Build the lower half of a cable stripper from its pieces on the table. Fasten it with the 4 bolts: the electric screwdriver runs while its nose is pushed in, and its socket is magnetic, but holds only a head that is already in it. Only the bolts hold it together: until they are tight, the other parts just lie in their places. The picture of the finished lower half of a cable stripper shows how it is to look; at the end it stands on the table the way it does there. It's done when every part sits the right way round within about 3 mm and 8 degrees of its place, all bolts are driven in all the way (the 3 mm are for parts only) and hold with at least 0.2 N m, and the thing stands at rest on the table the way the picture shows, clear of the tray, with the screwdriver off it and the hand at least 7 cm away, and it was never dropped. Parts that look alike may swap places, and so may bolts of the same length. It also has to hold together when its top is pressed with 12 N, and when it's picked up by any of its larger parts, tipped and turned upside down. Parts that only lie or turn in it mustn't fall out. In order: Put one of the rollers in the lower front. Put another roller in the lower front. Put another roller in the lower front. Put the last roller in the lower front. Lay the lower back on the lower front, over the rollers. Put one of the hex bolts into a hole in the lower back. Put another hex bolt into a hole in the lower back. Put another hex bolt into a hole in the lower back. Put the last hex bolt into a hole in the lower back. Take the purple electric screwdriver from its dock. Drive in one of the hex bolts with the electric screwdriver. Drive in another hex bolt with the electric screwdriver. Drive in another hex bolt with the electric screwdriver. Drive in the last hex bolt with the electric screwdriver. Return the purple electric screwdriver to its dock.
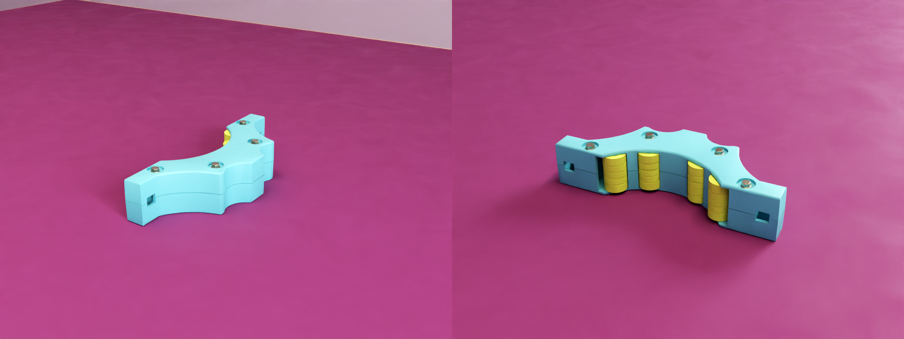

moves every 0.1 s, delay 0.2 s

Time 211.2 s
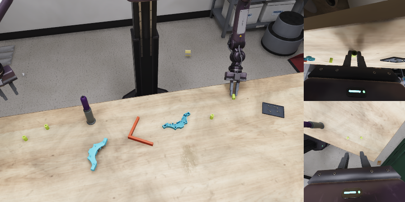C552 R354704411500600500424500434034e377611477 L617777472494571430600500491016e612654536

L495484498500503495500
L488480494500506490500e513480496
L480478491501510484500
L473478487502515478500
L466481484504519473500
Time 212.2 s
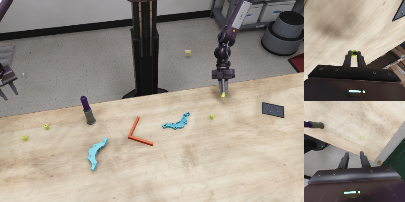C552 R354704411500600500424500434034e377611477 L596761461510575435572449453016e620643531

L462497481510522470500
L462498481512522470500
L461498481513523470500e473515460
L460498482514523471500
L460500482515522472500
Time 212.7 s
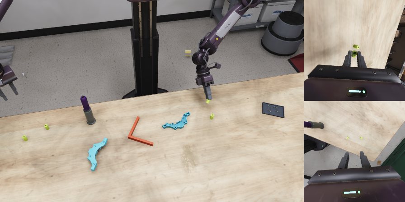C552 R354704411500600500424500434034e376611477 L574759450528576441510437423016e611652515

L461502484516521473500
L463503485516520474500
L467504486515518477500
L473507488513515481500
L480508491510511487500
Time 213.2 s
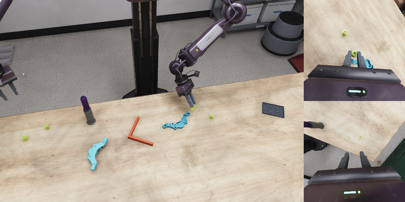C552 R354704411500600500424500435034e376610478 L553759440545573448449473418016e591661497

L488507495506506493500
R502498502 L495505498503503497500
L500504500501501499500
L501503501
hold
